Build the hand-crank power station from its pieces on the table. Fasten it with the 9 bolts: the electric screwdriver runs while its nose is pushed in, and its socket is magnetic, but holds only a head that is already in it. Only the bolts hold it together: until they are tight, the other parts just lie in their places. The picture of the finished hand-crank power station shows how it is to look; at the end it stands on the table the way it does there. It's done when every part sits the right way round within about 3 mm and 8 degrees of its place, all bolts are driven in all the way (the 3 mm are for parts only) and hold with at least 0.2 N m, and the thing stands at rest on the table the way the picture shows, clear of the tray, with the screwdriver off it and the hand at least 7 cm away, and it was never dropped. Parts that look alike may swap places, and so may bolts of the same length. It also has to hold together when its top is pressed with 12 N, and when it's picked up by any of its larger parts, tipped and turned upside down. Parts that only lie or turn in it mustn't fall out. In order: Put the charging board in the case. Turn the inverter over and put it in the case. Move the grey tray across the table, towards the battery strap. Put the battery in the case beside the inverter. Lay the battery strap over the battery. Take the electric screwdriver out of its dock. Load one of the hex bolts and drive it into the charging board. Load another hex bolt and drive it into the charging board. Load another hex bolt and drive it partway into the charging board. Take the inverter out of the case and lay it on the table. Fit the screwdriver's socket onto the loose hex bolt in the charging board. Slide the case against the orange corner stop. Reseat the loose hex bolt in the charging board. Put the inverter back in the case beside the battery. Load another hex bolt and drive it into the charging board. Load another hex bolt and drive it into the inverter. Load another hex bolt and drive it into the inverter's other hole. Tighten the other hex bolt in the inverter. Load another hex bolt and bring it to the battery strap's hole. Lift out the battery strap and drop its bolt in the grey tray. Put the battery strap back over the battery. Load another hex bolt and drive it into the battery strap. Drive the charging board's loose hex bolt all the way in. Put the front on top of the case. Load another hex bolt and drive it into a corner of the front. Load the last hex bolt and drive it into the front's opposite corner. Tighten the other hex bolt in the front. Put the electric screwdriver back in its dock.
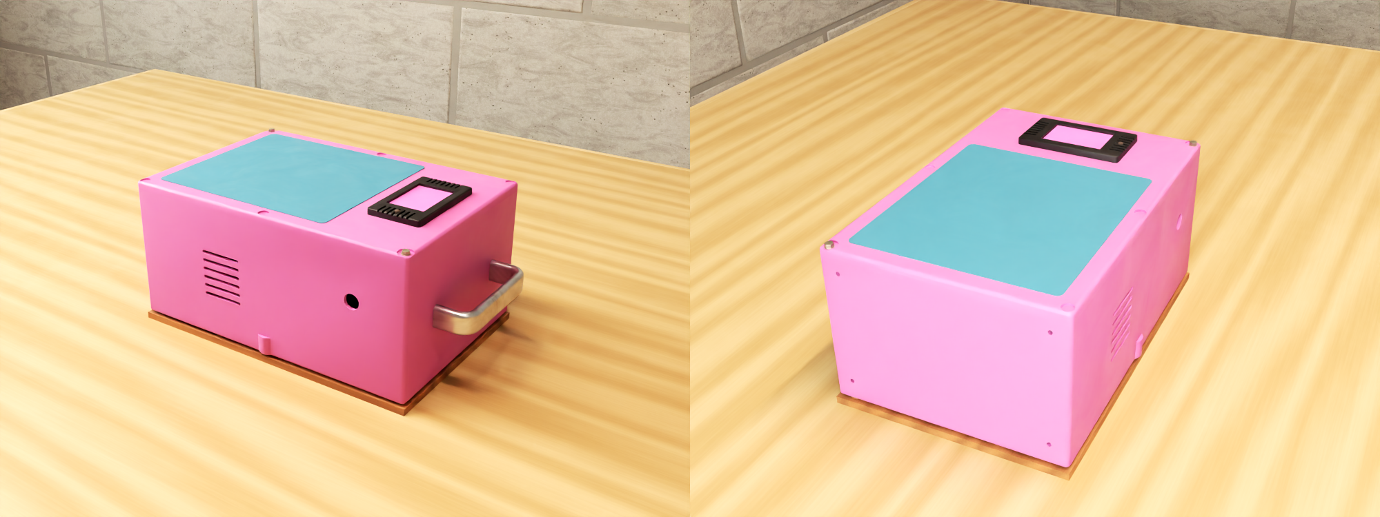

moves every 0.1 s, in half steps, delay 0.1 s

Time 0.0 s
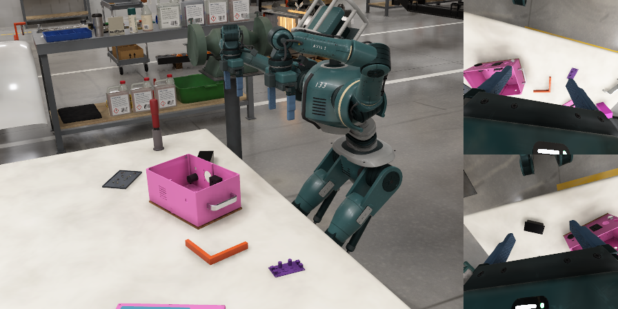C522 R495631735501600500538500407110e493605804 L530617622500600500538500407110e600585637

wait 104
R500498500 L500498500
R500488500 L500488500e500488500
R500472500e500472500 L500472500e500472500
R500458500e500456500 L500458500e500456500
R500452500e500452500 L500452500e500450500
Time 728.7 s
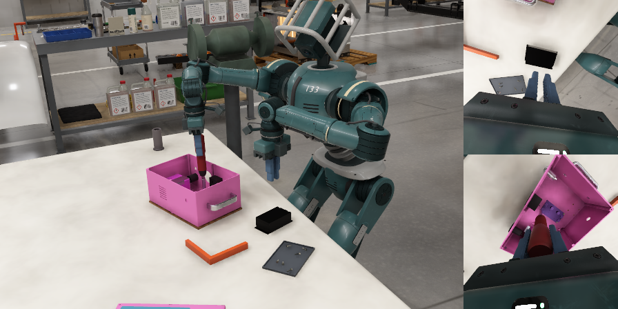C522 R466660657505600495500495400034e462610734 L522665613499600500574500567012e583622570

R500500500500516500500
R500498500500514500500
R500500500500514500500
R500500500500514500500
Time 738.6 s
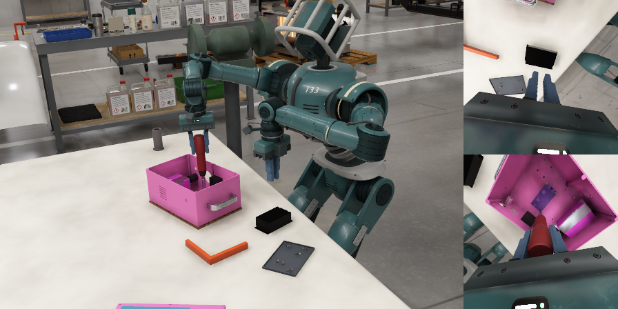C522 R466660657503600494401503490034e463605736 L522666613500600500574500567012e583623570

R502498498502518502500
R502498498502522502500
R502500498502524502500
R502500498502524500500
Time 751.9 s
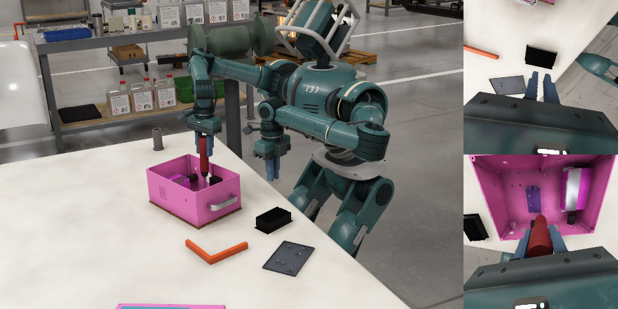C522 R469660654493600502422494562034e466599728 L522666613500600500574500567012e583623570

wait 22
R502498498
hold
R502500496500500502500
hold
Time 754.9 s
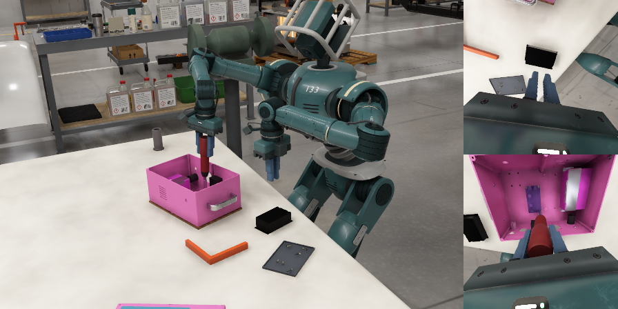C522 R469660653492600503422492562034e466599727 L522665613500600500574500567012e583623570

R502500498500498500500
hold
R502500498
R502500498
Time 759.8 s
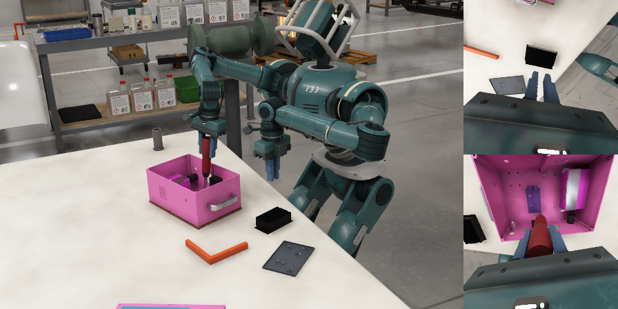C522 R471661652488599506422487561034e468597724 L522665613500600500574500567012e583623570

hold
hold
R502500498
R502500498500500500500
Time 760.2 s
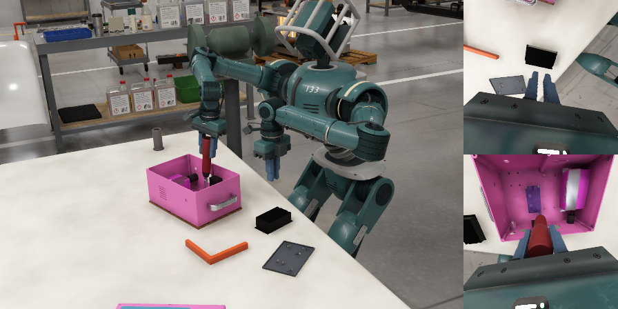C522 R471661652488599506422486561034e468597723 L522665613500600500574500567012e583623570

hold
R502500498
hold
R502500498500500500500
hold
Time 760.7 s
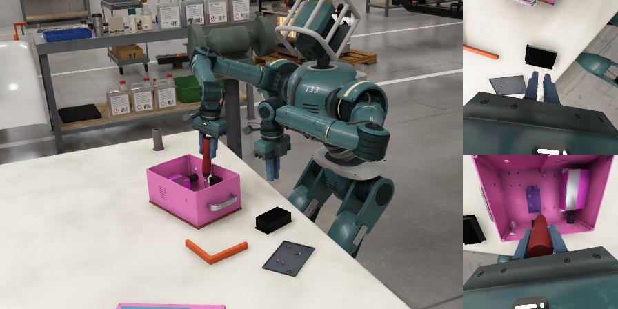C522 R471661652487599507422486561034e468597723 L522665613500600500574500567012e583623570

hold
R502500500
R502500500500500500500
hold
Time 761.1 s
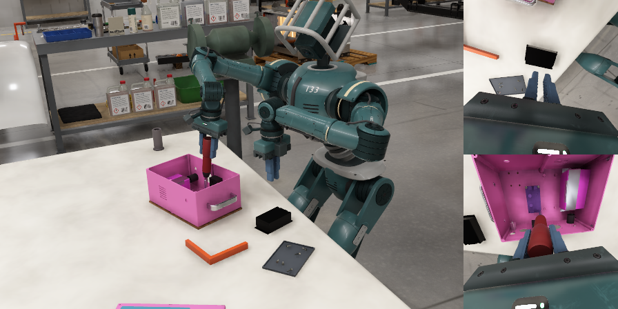C522 R472661652487599507422485561034e468597723 L522665613500600500574500567012e583623570

R502500498500500500500
hold
R502500498
R502500498500500500500
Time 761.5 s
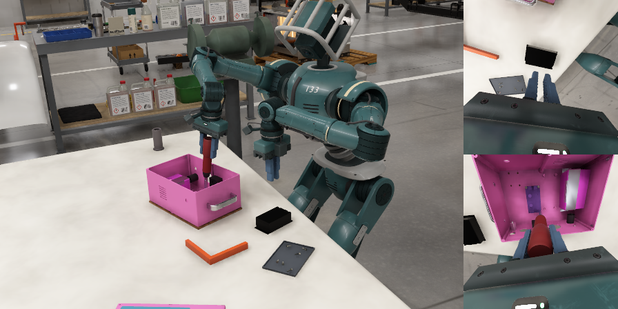C522 R472661652486599507422485561034e468597722 L522665613500600500574500567012e583623570

hold
R502500498500500500500
R502500498
R502500498500500500500
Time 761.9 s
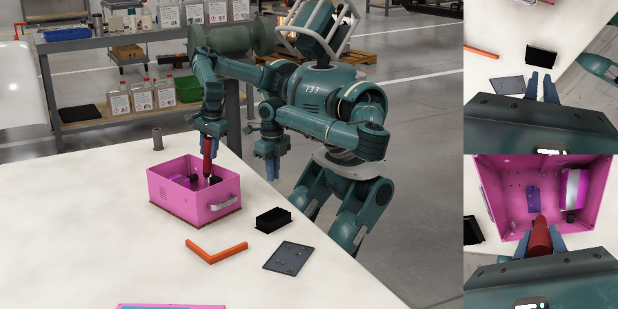C522 R472661652486599508423484561034e469597722 L522665613500600500574500567012e583623570

R502500498
R502500498500500500500
hold
hold
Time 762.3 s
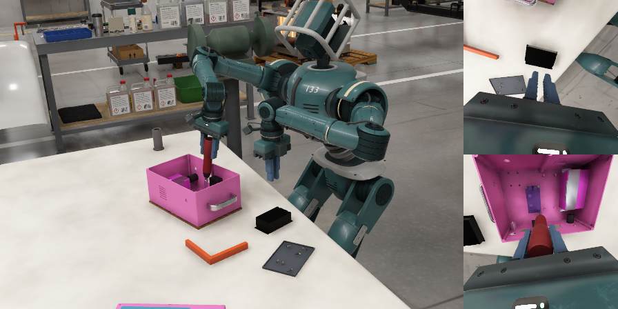C522 R472661651485598509423483561034e469597721 L522665613500600500574500567012e583623570

R502500498500500500500
hold
hold
hold
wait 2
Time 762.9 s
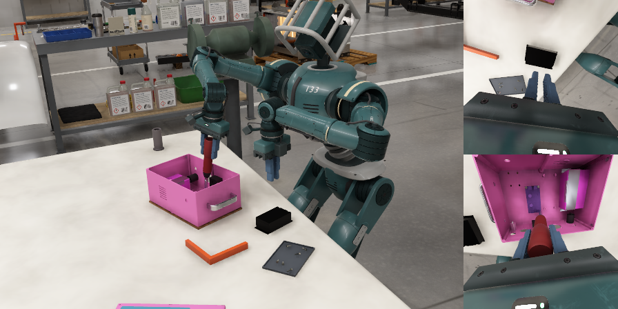C522 R472661651484598509423482561034e469597721 L522665613500600500574500567012e583623570

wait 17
R502498500500500500500
hold
R502500498
R502500498500500500500
hold
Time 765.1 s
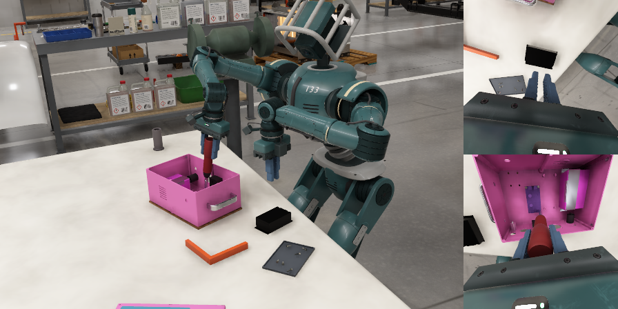C522 R473661651484598509423482561034e469597720 L522665613500600500574500567012e583623570

R502500498500500500500
hold
R502500498500500500500
hold
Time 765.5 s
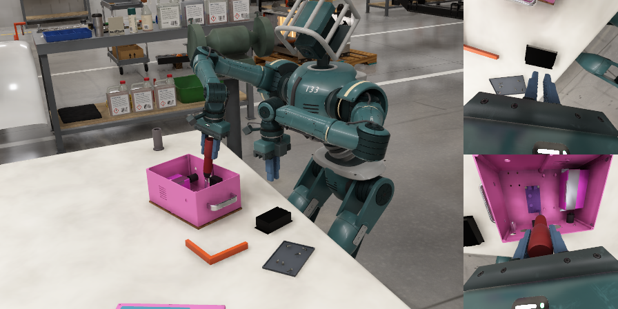C522 R473661651484598510423481561034e469596720 L522665613500600500574500567012e583623570

R502500498500500500500
hold
hold
R502500498500500500500
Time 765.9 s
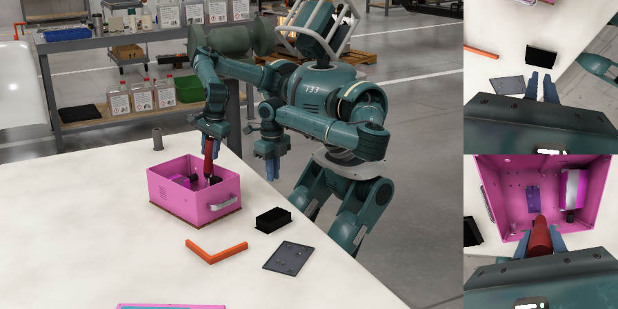C522 R473661651483598510423480561034e470596719 L522665613500600500574500567012e583623570

hold
hold
R502500500500500500500
hold
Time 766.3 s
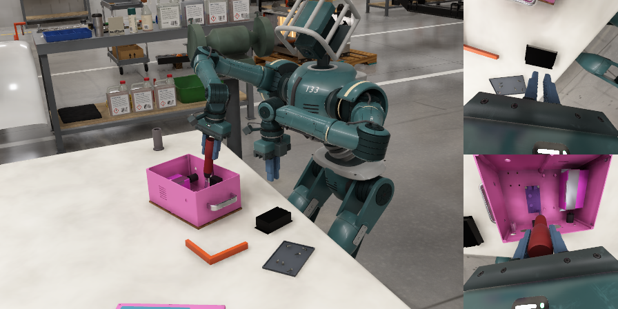C522 R473661651482598511423480561034e470596719 L522665613500600500574500567012e583623570

R502500498
R502500498500500500500
hold
hold
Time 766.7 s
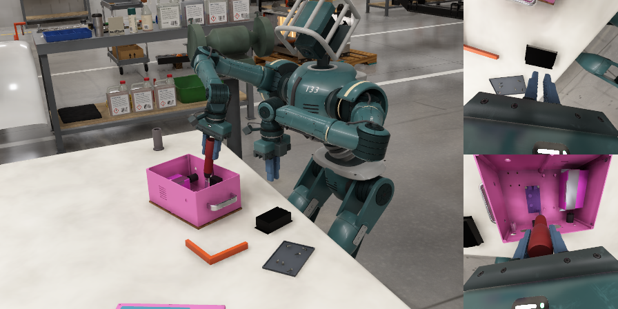C522 R474661650482598511423479561034e470596718 L522665613500600500574500567012e583623570

hold
R502500498500500500500
hold
hold
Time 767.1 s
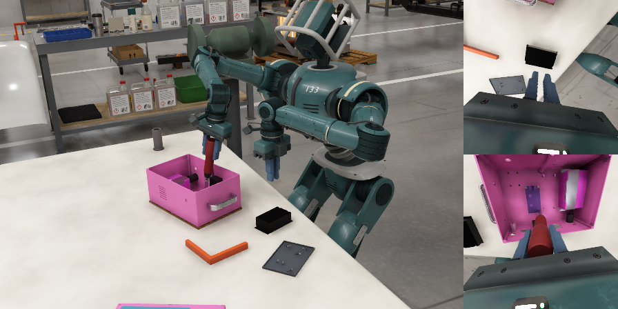C522 R474661650481597511423478560034e470596718 L522665613500600500574500567012e583623570

R502500498
hold
R502500498500500500500
hold
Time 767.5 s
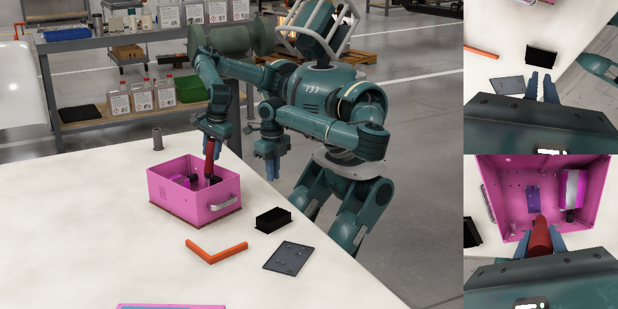C522 R474661650480597512424477560034e471596717 L522665613500600500574500567012e583623570

R500500498
hold
hold
hold
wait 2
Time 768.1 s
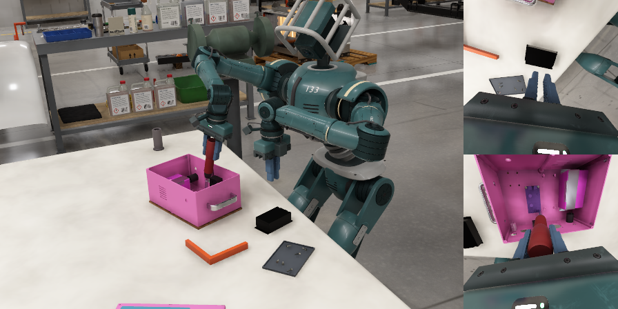C522 R474661650480597512424477560034e471596717 L522665613500600500574500567012e583623570

hold
hold
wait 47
R498500502494506498500
R494498504492514496500
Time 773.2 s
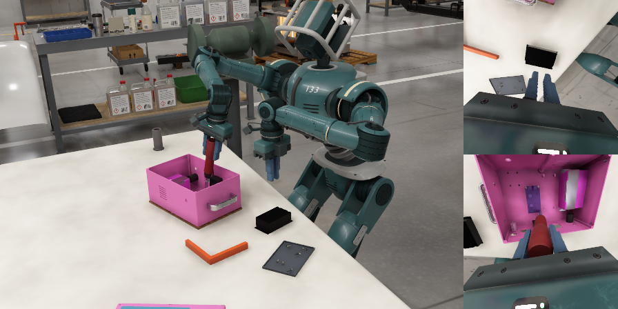C522 R474661650481597512424477561034e471596717 L522665613500600500574500567012e583623570

R492498506490516496500
R494498506492516496500
R494500506492516496500
R492500504492516496500
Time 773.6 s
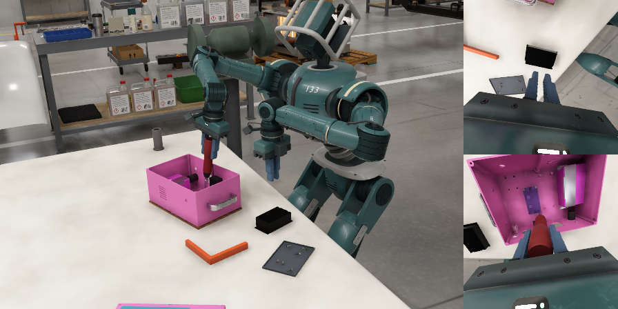C522 R472661651484598509431483570034e469596720 L522665613499600500574500567012e583623570

R492500506492516494500
R492500506492516494500
R494500506492516496500
R494500506492518496500
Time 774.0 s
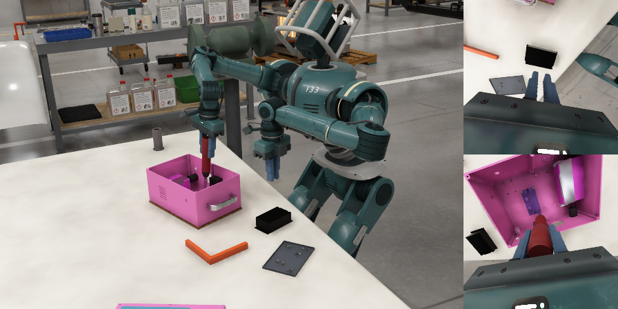C522 R471660653489599505440489579034e468597724 L522665613499600500574500567012e583623570

R492500506492516494500
R492500506492516494500
R492500504494516494500
R492500504494516494500
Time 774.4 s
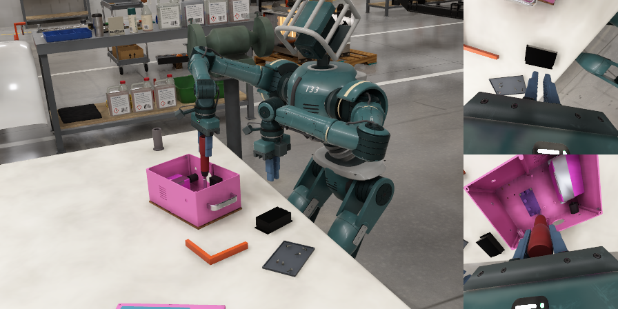C522 R469660654493600502449495586034e467598728 L522665613500600500574500567012e583623570

R492500506494516494500
R494500506494516496500
R498500504496510498500
hold
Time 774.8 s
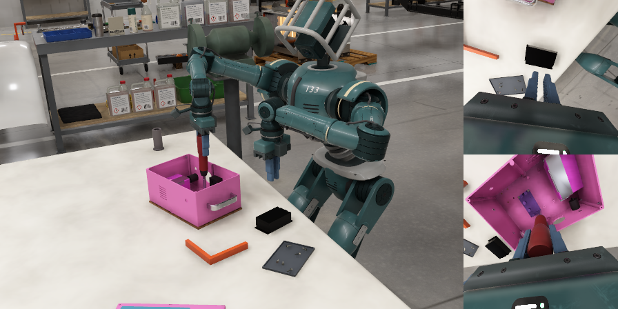C522 R468660655497600499459500591034e466599731 L522665613499600500574500567012e583623570

hold
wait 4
R496500502498506498500
R494502504494512496500
R494502506494516496500
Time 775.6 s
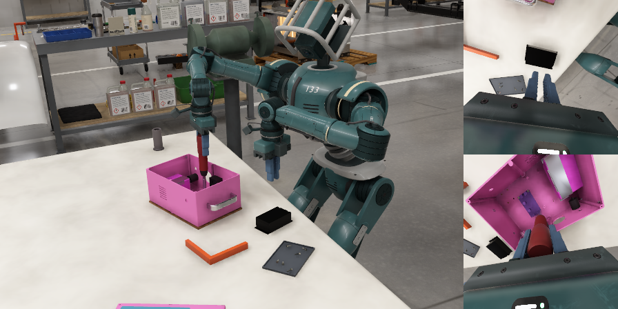C522 R467660655497600499461500592034e465599732 L522665613499600500574500567012e583623570

R494502506494516496500
R494502506494516496500
R494504506494516496500
R496504506494516496500
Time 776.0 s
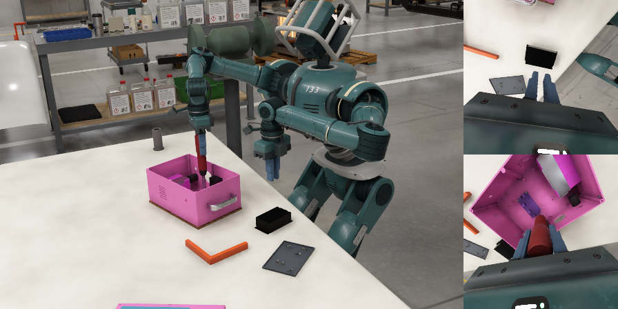C522 R466660657501600495472505596034e465600735 L522665613499600500574500567012e583623570

R494504506494516496500
R494502506494516494500
R494502506496516494500
R496502504496516496500
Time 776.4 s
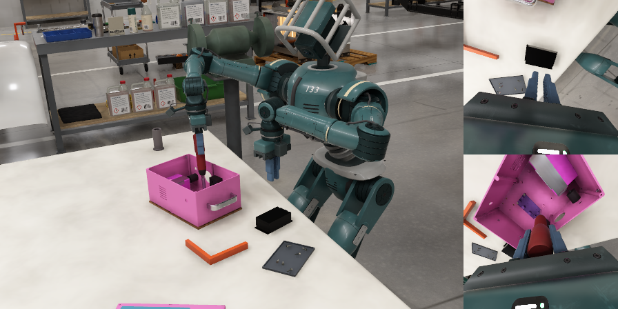C522 R465660658504600491484509598034e464601739 L522665613499600500574500567012e583623570

R496504506496516494500e499498514
R494504506494516494500
R494504506496516494500
R494504504496514494500
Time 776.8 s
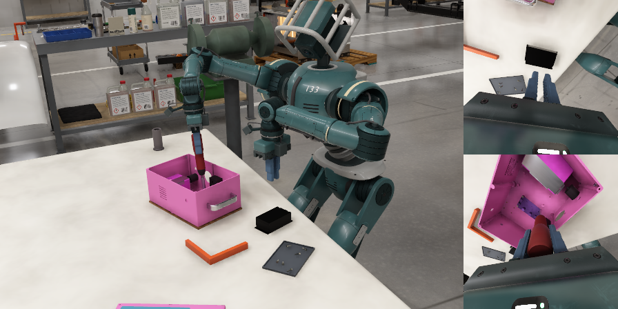C522 R464660660507599488496512599034e464601742 L522665613499600500574500567012e583622570

R496504504496514494500
R498502502
R500502500
hold
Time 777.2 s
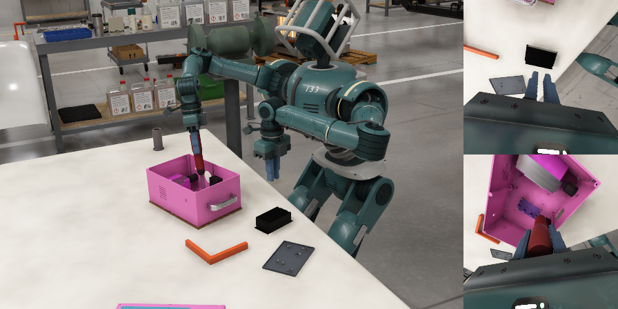C522 R463661661509598485506514599034e463601744 L522665613500600500574500567012e583622570

hold
hold
hold
hold
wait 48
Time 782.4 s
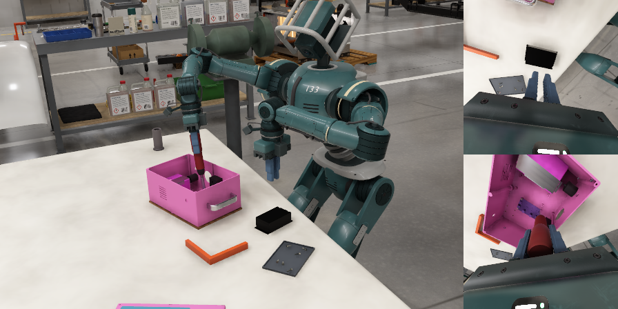C522 R463661661509598485506514599034e463601744 L522665613499600500574500567012e583622570

hold
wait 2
R500502500498492502500
R500500500498480504500
R498502500496472504500
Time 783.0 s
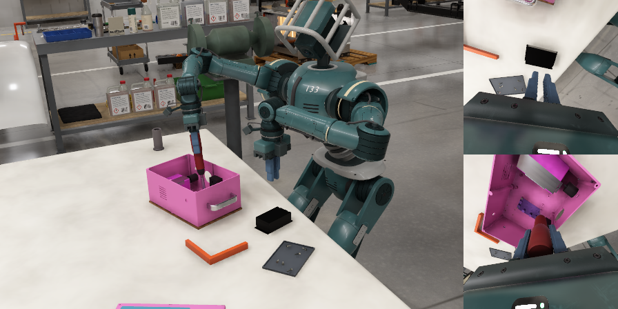C522 R463661661509598485502515599034e463602744 L522665613499600500574500567012e583622570

R500502500496468506500
R500502500496466506500
R500502498496466506500
R498502498496468506500
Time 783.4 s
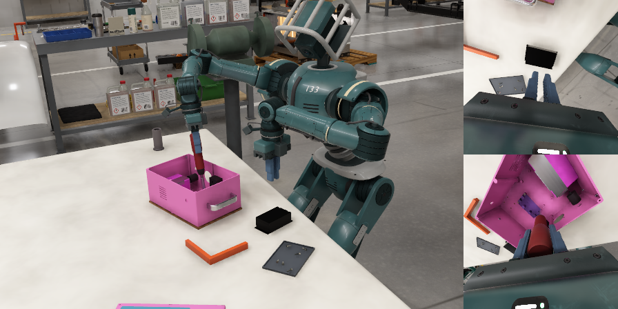C522 R463661661509598484479517596034e463603745 L522665613499600500574500567012e583622570

R500502498496468506500
R500502498496468506500
R500502498496468506500
R498502498496468506500
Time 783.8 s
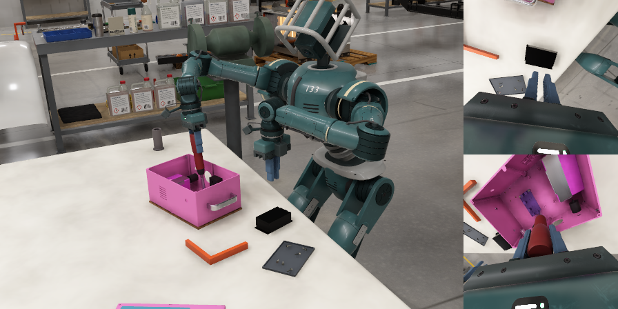C522 R463661661509598484456518588034e462604745 L522665613499600500574500567012e583622570

R498502498496470504500
R500502498498490502500
R500500498500514498500
R500500498502526496500
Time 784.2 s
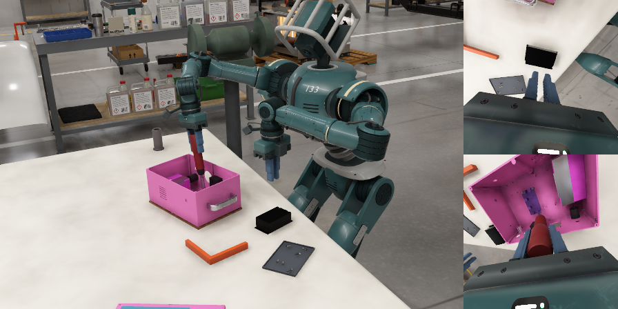C522 R463661661509598484445518581034e462605745 L522665613500600500574500567012e583622570

R500500498502532496500
R500502498502534496500
R500502498502532496500e504490498
R500502498502532494500
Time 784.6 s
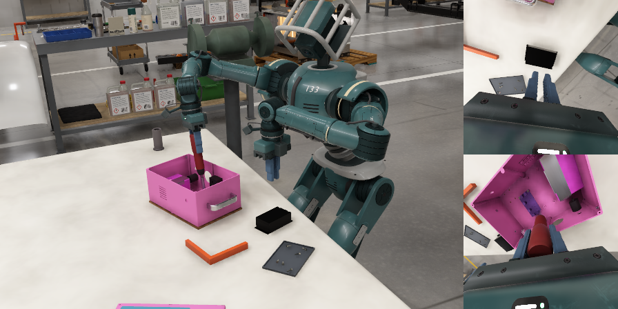C522 R463661661509598485466517592034e462605745 L522665613499600500574500567012e583622570

R500502498502532494500
R500502500502534496500
R500502500502532496500
R500502500502530496500
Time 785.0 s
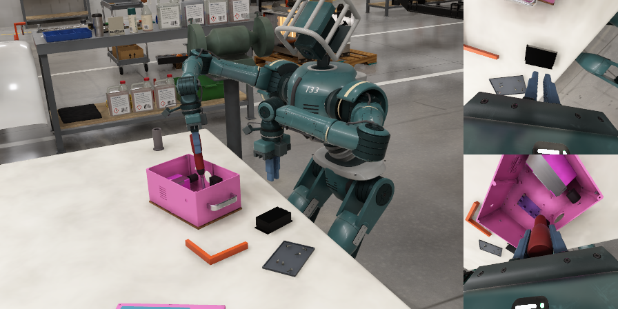C522 R463661661509598485489516598034e463603744 L522665613499600500574500567012e583623570

R498502500502530496500
R500502500502520496500
hold
hold
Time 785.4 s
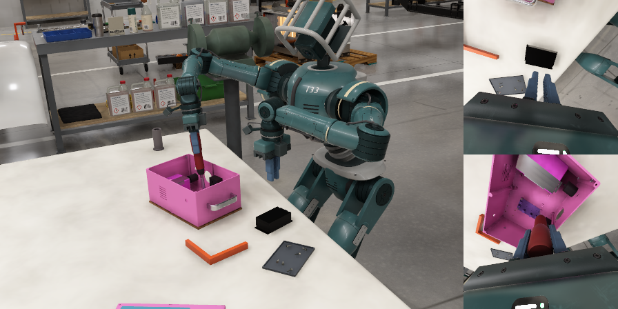C522 R463661661509598485507514599034e463602745 L522665613499600500574500567012e583623570

hold
hold
hold
hold
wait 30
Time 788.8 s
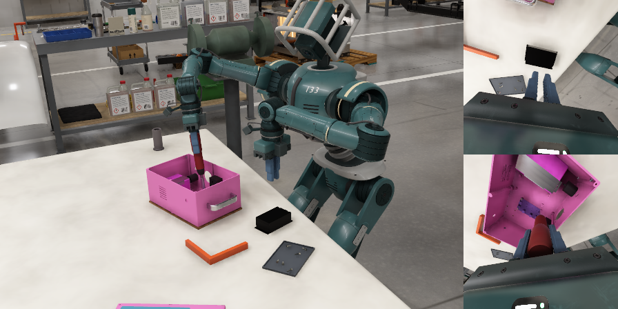C522 R463661661509598485507514599034e463602745 L522665613499600500574500567012e583623570

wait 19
R500502498
R502500494504500502500
R504500490506500504500
R504500488506498504500
